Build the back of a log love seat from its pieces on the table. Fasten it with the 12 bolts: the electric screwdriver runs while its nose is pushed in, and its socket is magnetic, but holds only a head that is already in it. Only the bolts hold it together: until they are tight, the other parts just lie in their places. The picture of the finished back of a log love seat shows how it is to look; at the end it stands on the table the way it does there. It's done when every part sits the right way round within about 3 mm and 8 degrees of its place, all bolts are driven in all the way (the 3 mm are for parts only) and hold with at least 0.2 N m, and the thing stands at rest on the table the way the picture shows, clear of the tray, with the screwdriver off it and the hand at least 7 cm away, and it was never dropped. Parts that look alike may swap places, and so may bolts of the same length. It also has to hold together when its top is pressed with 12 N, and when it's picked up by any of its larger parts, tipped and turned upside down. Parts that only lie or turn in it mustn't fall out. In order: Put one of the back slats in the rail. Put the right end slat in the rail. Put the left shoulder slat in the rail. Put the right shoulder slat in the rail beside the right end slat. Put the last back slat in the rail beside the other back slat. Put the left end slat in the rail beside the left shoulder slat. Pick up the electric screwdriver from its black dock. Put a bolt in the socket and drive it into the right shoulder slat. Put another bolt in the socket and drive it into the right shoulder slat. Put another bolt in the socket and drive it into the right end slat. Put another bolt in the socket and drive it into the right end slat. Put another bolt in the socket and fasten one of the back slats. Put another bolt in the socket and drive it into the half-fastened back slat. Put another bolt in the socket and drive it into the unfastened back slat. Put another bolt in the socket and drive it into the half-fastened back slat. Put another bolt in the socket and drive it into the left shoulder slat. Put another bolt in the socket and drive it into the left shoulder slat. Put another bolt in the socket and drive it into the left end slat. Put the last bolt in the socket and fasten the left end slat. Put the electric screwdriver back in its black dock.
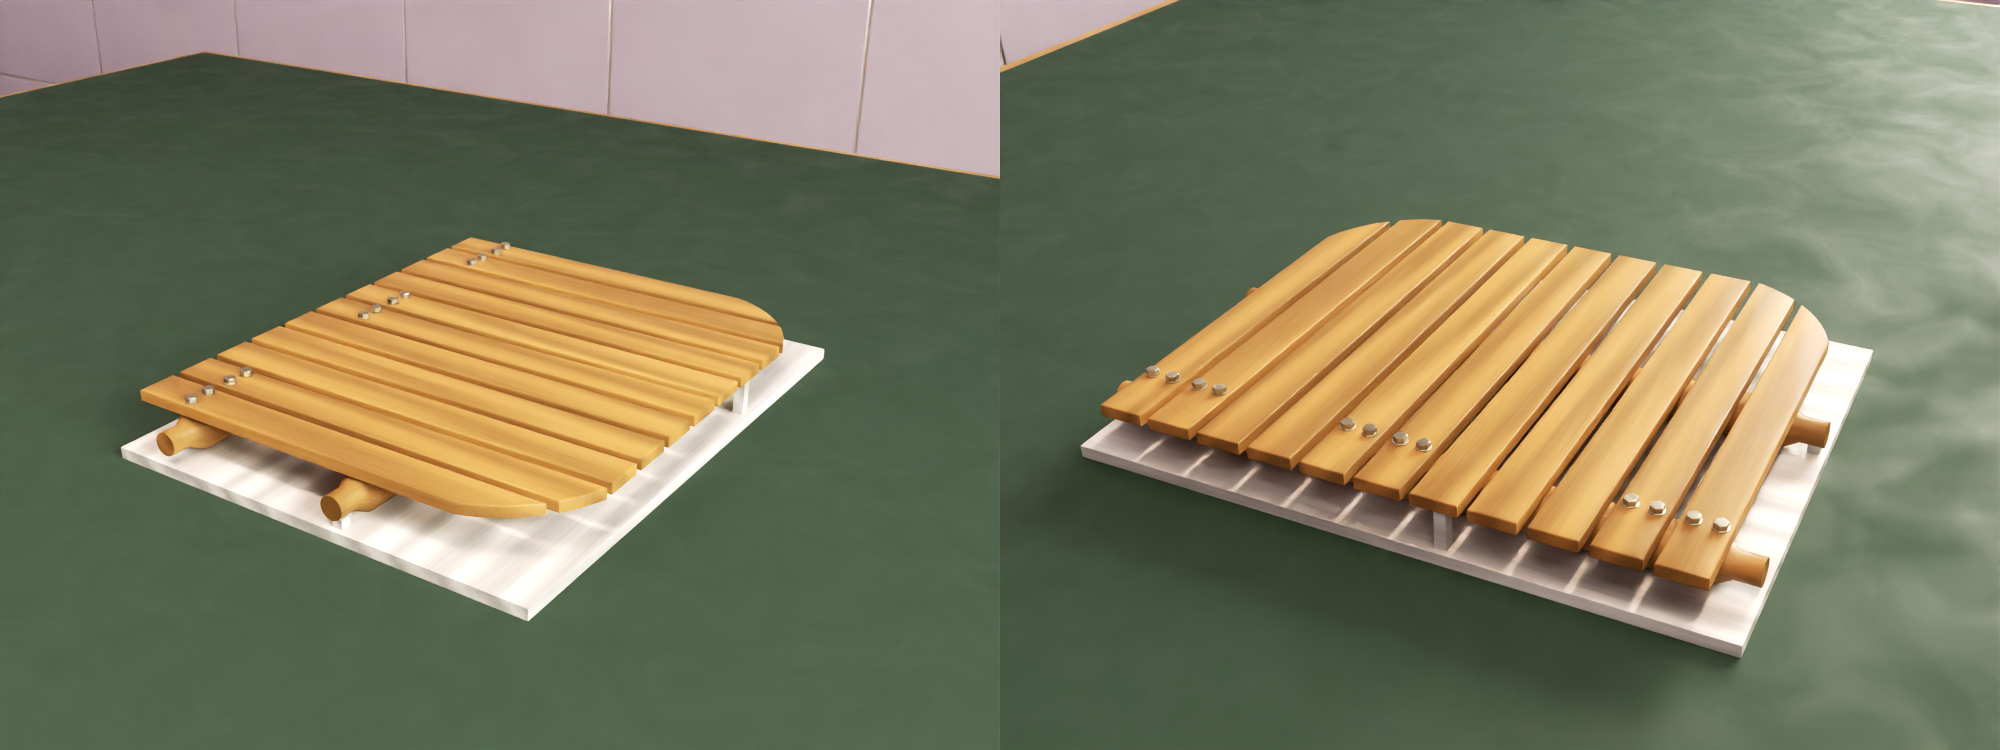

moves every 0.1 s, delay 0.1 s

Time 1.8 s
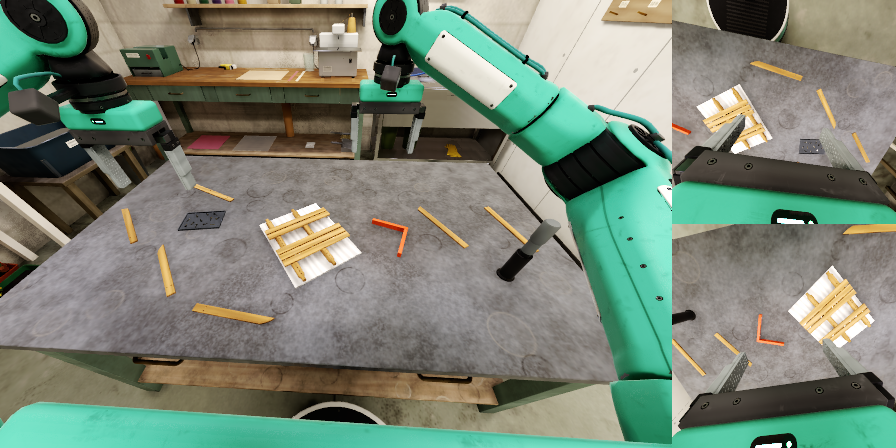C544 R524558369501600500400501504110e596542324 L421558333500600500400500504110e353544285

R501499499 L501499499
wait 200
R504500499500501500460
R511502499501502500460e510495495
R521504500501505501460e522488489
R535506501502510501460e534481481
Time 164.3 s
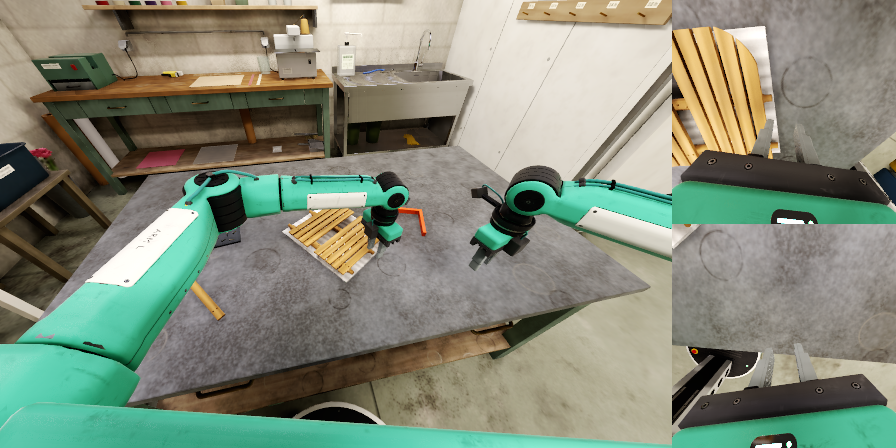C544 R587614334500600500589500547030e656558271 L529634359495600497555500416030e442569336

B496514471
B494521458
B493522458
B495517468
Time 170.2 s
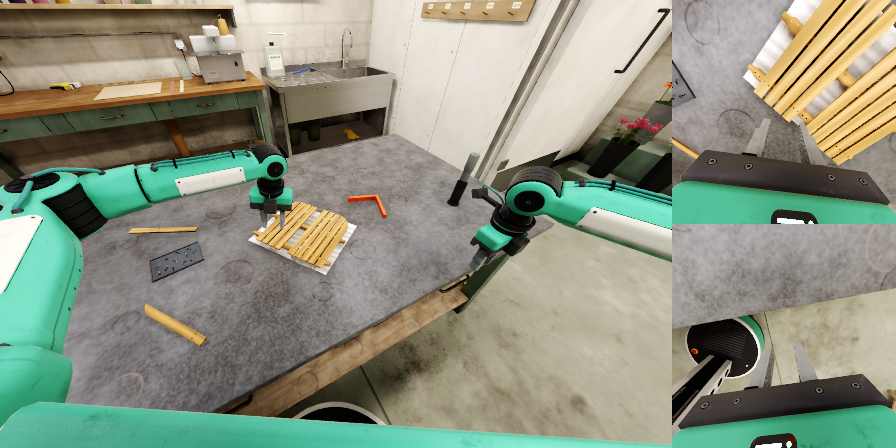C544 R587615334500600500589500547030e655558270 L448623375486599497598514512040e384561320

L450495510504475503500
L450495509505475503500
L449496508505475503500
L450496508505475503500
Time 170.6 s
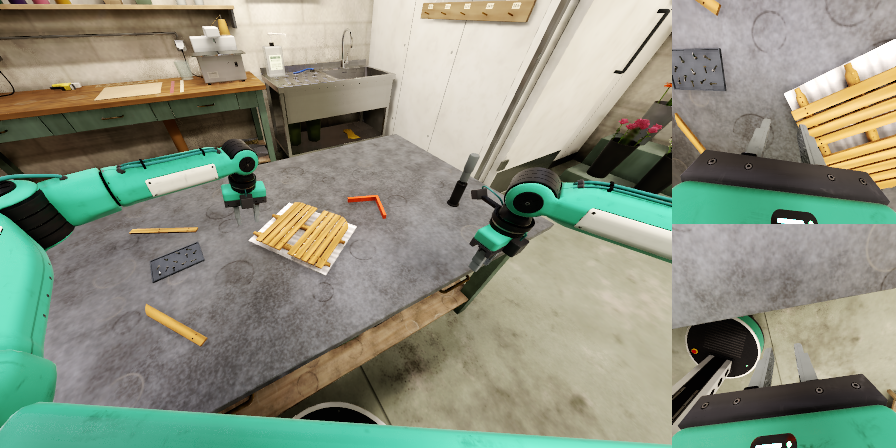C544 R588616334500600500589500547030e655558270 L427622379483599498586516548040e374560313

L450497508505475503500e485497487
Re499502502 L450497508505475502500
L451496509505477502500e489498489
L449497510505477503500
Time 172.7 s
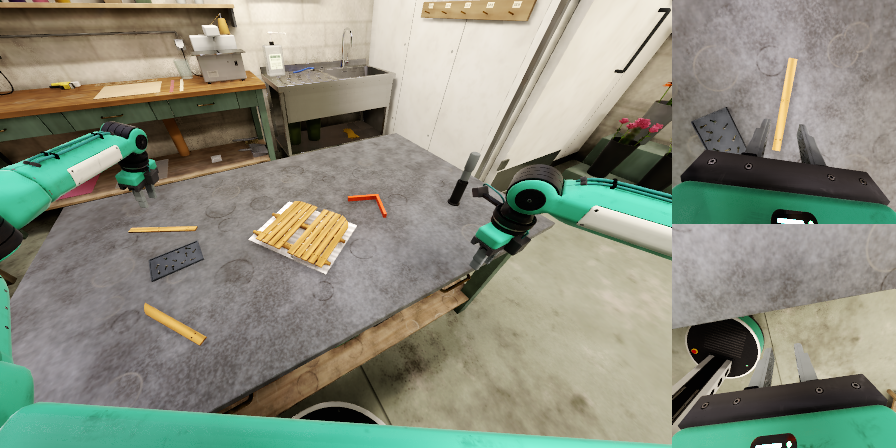C544 R588614334500600500589500547030e656557270 L345616395474597498494500600040e363558302

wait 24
L500500499
L500504499500500499500
L499511500500500498500
L497523500500500495500
L496534500501501492500
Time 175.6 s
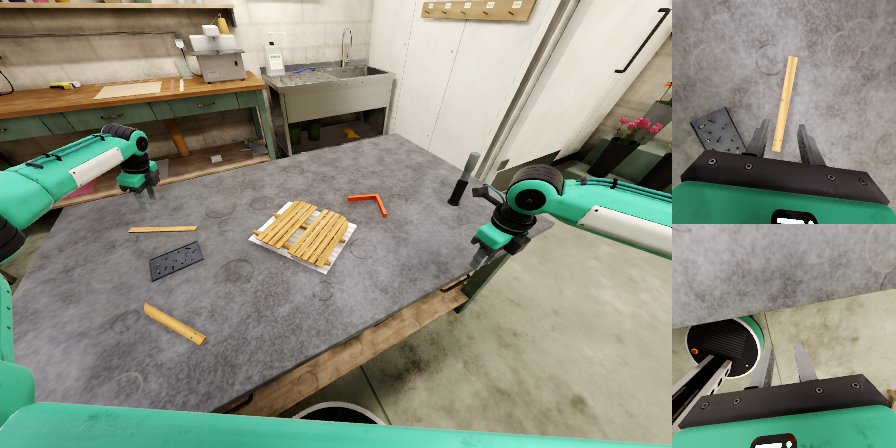C544 R588614334500600500589500547030e656557270 L344619395476597498494500600040e364560303

L496539499501501489500
L498539499501500488500e510519509
L500535499501500489500
L501532499501500491500
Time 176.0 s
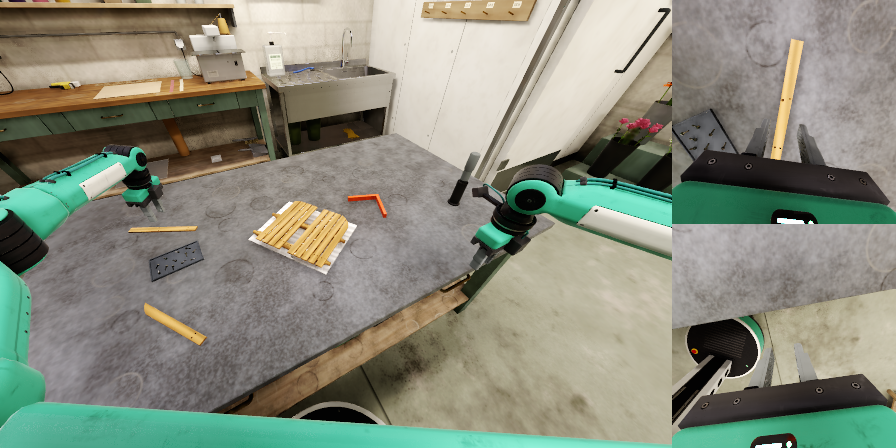C544 R588614334500600500589500547030e656557270 L343635395490599499494500600040e366568304

L500526499500500494500
L501520499500500497500
L500513499
L500509499
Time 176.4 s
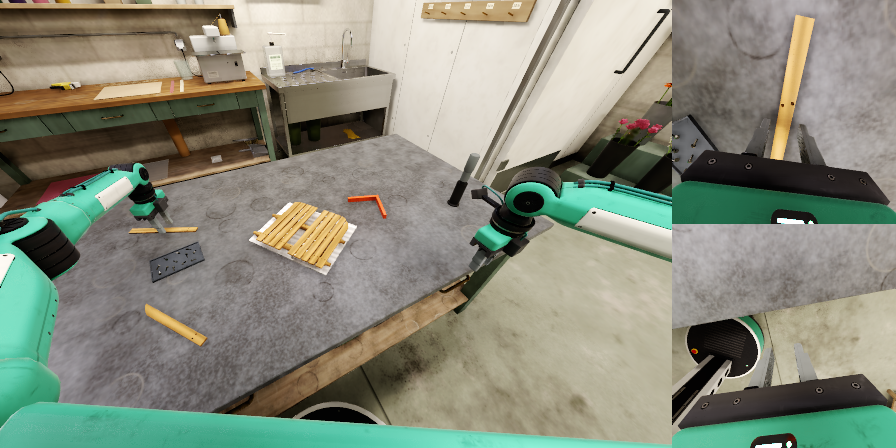C544 R588615334500600500589500547030e656557270 L343648395500600499494501600040e370575307

L500504499
hold
hold
hold
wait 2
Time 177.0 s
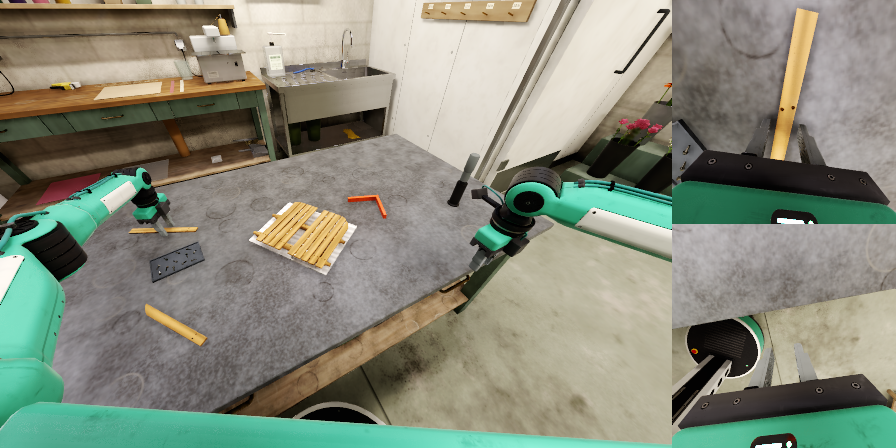C544 R588615334500600500589500547030e656557270 L343651396500600500494500600040e371576308

hold
hold
hold
hold
hold
hold
hold
L501499499
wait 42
L501499499500500499460
hold
hold
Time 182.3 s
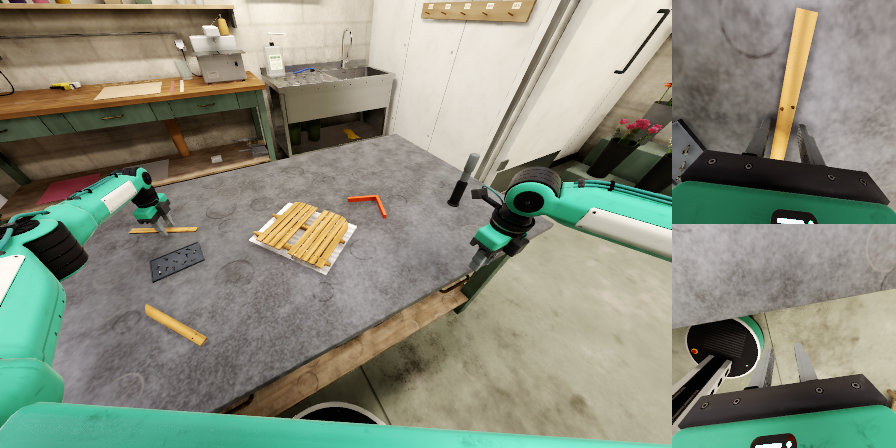C544 R588615334500600500589500547030e656557270 L343651396500600500494500600030e372576309

hold
hold
L500493498501501500500
L501485499502503500500
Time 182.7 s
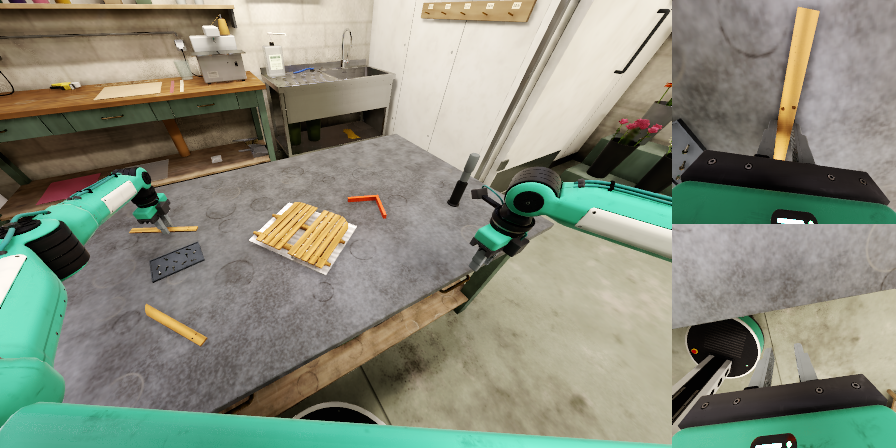C544 R588615334500600500589500547030e656557270 L343650396500600500495500600021e372577309

L506475499505506501500
L516468497509509502500e470482472
L527466494512510503500
L536470491513509503500
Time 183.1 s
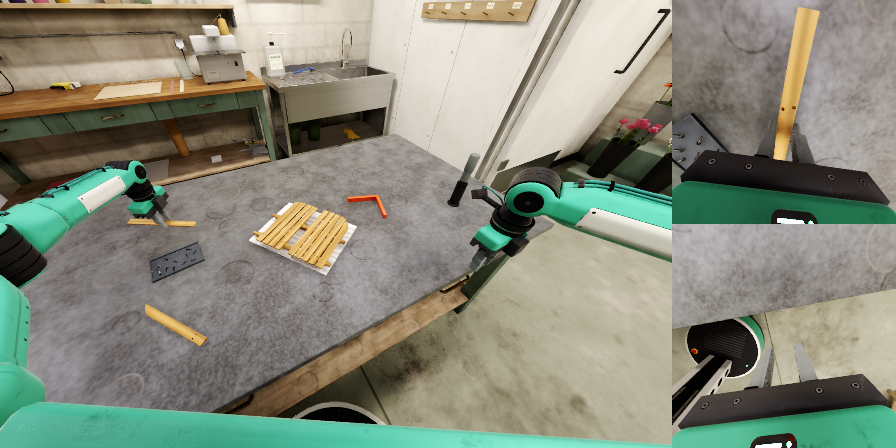C544 R588615334500600500589500547030e656558270 L347640395498600509505491599021e363572300

L542476490515506503500
L544479491516503502500
L544482492518501500500
R500499499500500500510 L543484493519499497500
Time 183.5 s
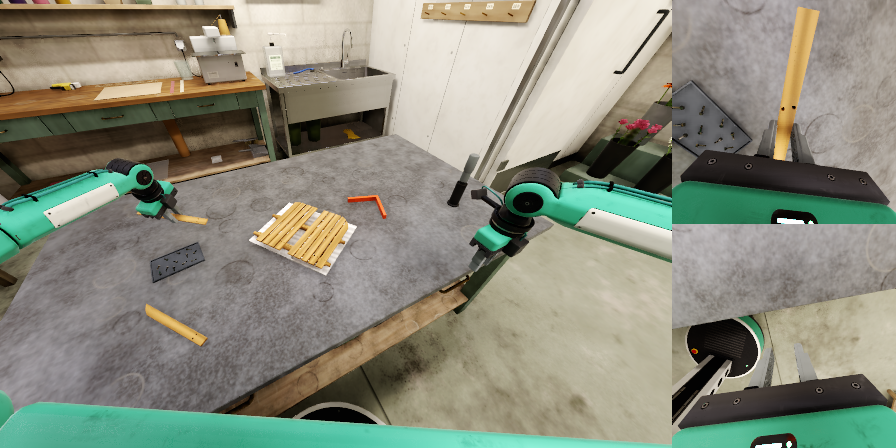C544 R588616334500600500589500547030e656558270 L365631392495595531513470594021e351567285

R498497501502502501500 L543484492519498494500e489497478
R495494503506504502500e501503498 L542484492519497492500
R491489505512509504500 L541483492519497490500
R487485508517515507500 L541482492518497487500
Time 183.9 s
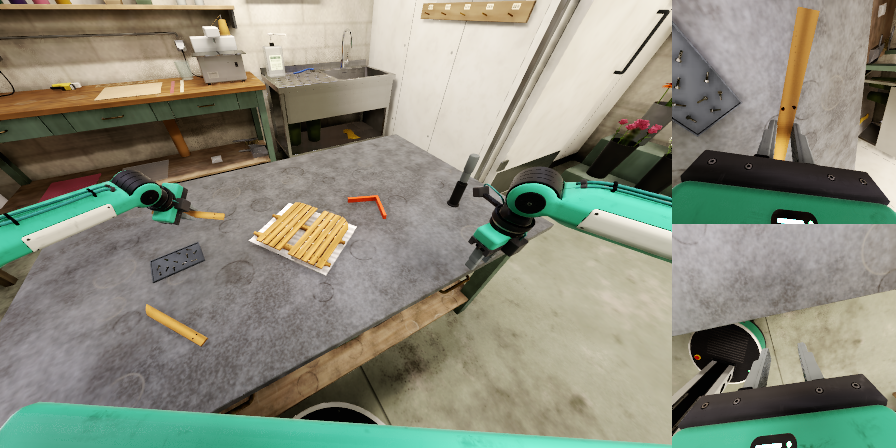C544 R586614335498600505590499543040e656558270 L382624390500583556506444582021e346566274

R484480511521521511500 L543480492517498484500
R483480512522524515500 L543481492516498483500
R483480512521525520500 L543482492514499481500
R484480511519525524500 L542482491513501479500
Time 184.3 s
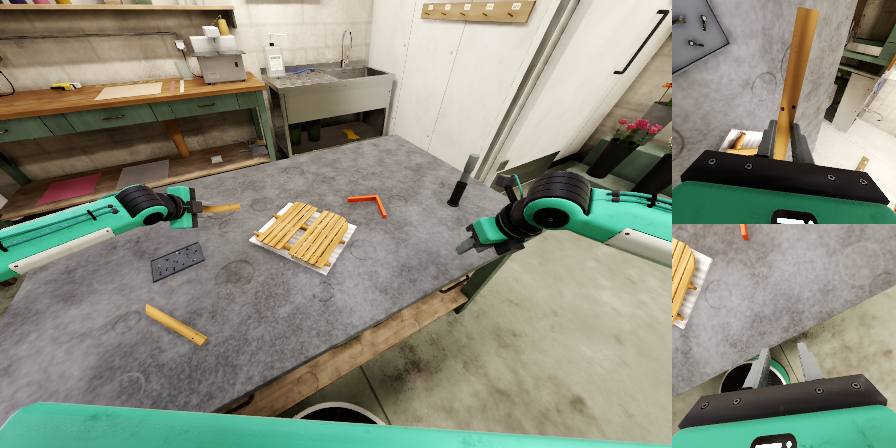C544 R579606340487592537599508513040e659559263 L400616387514565575488426566021e344567268

R484480510517525527500 L542483489511503477500
R483480508515523530500 L543483488509504476500
R482481508512521533500 L544485489506506476500
R482481507510519536500 L544487490504508476500e502507505
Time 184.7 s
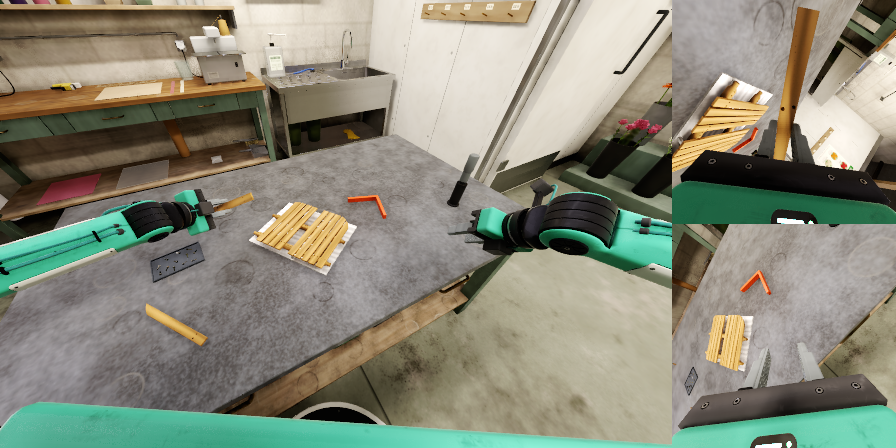C544 R572598345471572564587548486040e661561254 L418609383536544582465425556021e343570265

R482483507506515539500 L544489489501509477500
R481483507503511540500 L544490487499510478500
R479485508499508541500 L544492486497512478500
R477489508496504542500 L545494485496514479500
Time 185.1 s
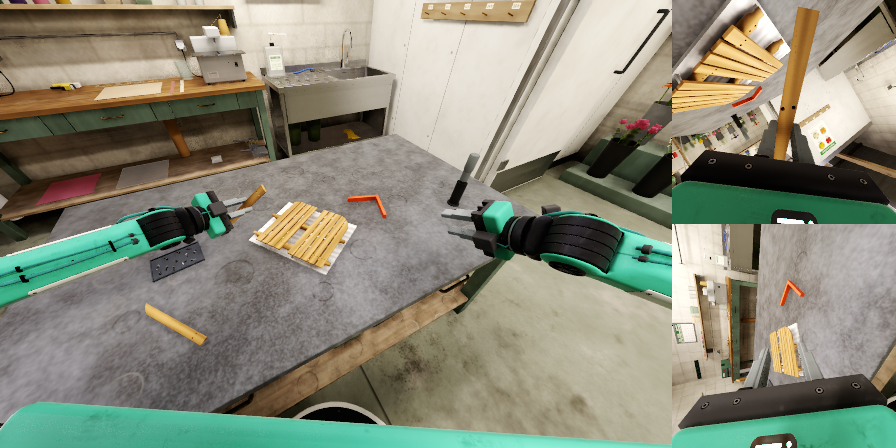C544 R564590348453545576543587475040e662563248 L437605379559528576450439561021e344573267

R476494508492499542500e498510509 L545495485494515480500
R475498505489495541500 L546496484493516482500
R475502503485492539500 L545496484492516484500
R476506502482489536500 L544497482491517486500
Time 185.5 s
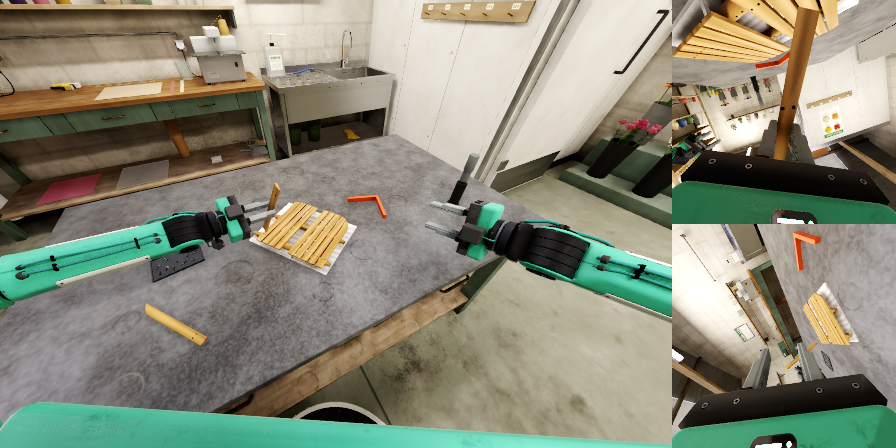C544 R553589351431520569489592462040e661568251 L456603373580514559450459577021e347573276

R480506502482487530500e494493526 L539497483491517489500
R484507501482486524500 L535497485492515492500
R485508500481486520500 L533496487492514494500
R484512501478484518500 L536497486491515494500
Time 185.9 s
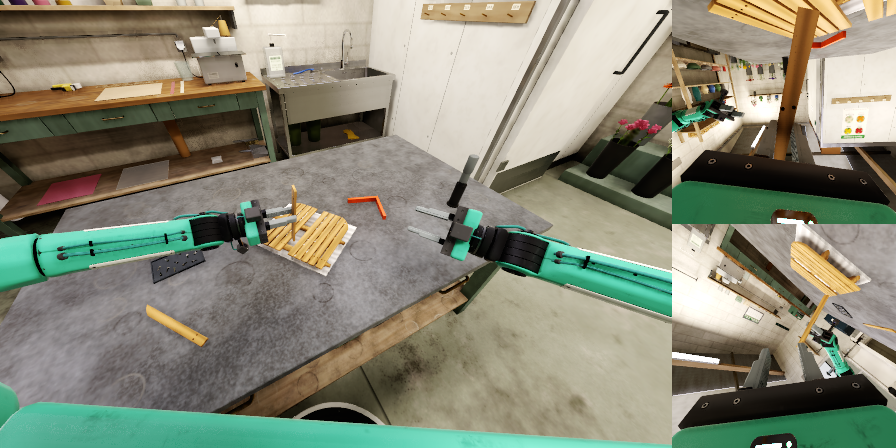C544 R545593352414505551465567435040e659569261 L473603367592507538464477591021e353568288

R481515501475480517500 L541495485491517494500
R480518501472478513500 L545496484491517495500
R479519501472479509500 L545497483491517497500
R480518501475482505500 L541497483492515498500
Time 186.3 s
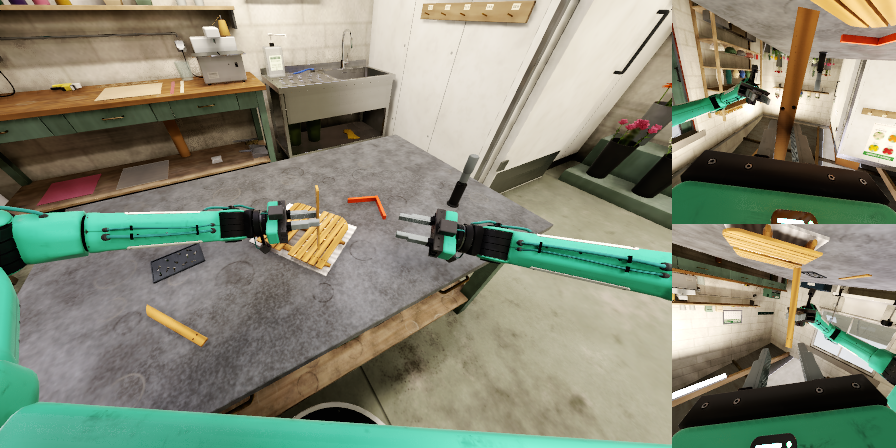C544 R537600353403499524477530407040e652564277 L491602360599502514486492599021e363564302

R481517502479485503500 L537496484494512499500
R486514502485490501500 L528497488496508499500
R490510501491494500500 L519497492498506499500
R495504499495497499500 L509498495
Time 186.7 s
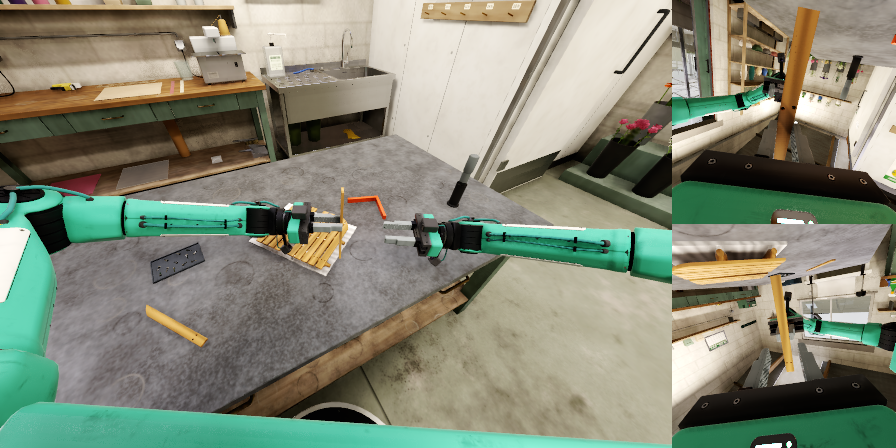C544 R530607353400500506494502400040e643562292 L505601355600501498502500600021e375562313

hold
hold
hold
hold
hold
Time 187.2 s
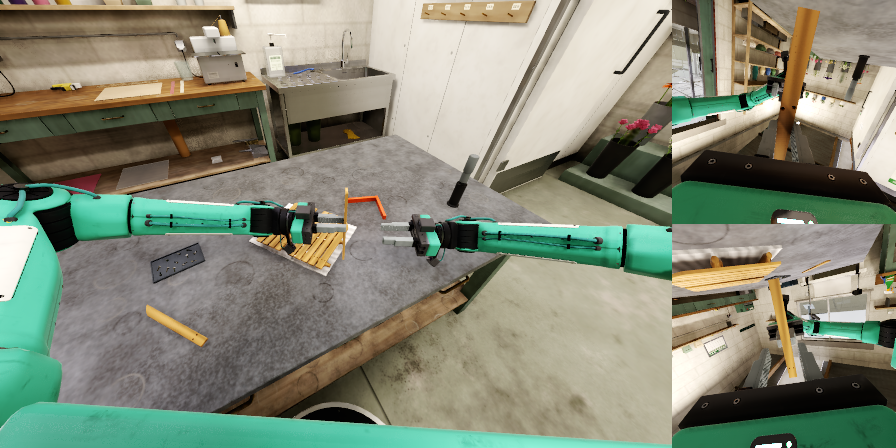C544 R530608354400501504496499400040e641561294 L506601355600501496504500600021e377562315

L500499499
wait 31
R497496499
R493490499
R486479499
R479468499
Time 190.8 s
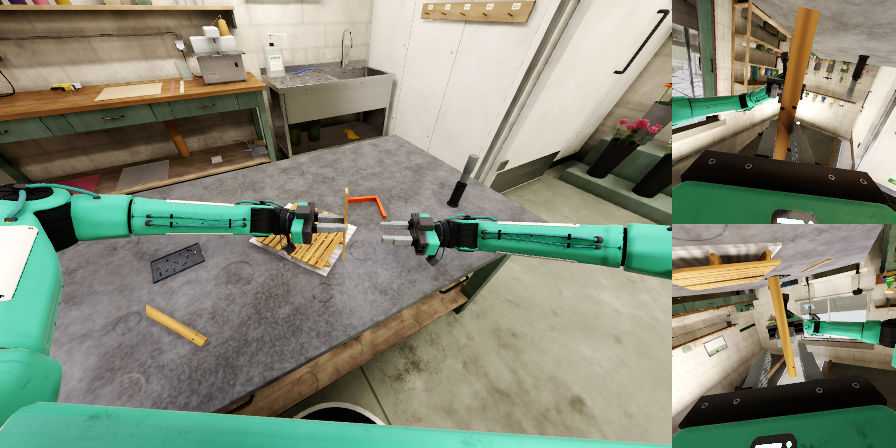C544 R528606354400501504496499400040e641561294 L506601355600501496504500600021e377562315

R473460500501500501500
R469457501
R469461501e487483514
R472470501
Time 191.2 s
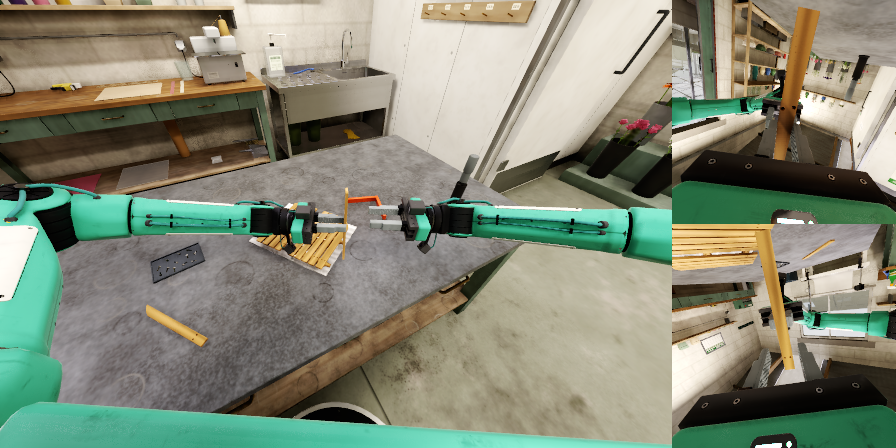C544 R518591354400500504496500400040e639555297 L506601355600501496504500600021e377562315

R477481500
R484492499
R491497499
R497499498
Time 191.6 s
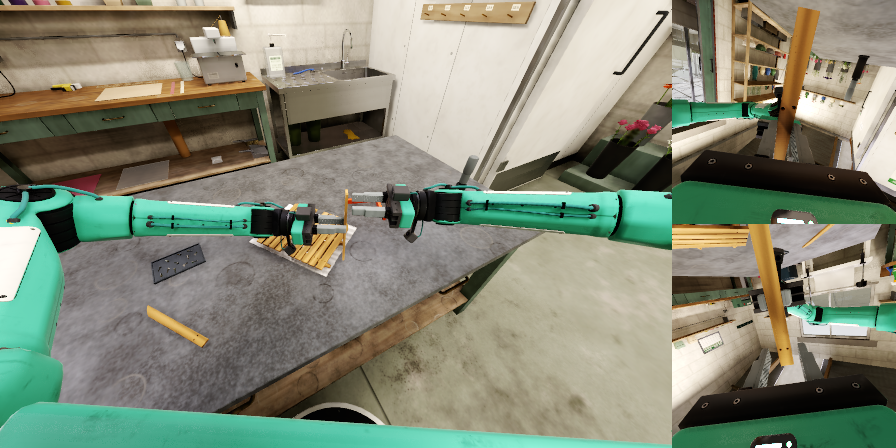C544 R508584354400500504496500400040e635552301 L506602355600501496504500600021e377563315

hold
R500499499
hold
hold
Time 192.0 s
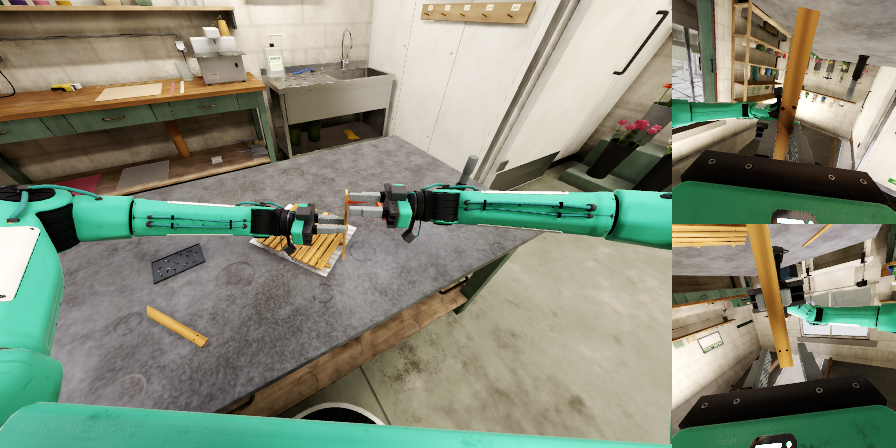C544 R507584354400500504496500400040e634553302 L506602355600501496504500600021e377563315

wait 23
R499500499
R496500499
R494501499
R495500499
